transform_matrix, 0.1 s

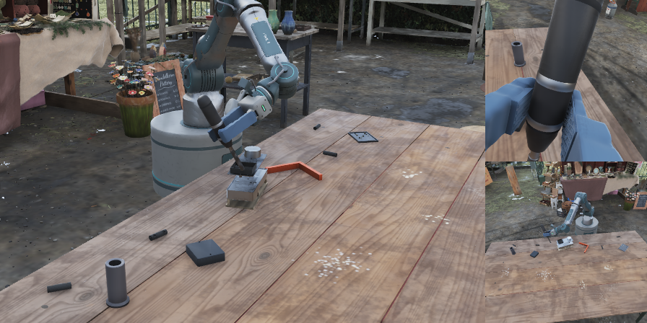R 439 -573 244, -36 -82 -44, -87 47 -16, 30. Base. Camera 1203 -1803 703, -46 82 -34, 87 49 1
matrix: -0.342 -0.868 -0.361 0.439 -0.323 0.469 -0.822 -0.573 0.882 -0.165 -0.441 0.244; gripper: 0.030
base: 0.000 0.000 0.000

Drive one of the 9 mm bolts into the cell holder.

matrix: -0.440 -0.821 -0.364 0.435 -0.381 0.538 -0.752 -0.514 0.813 -0.192 -0.550 0.236; gripper: 0.000
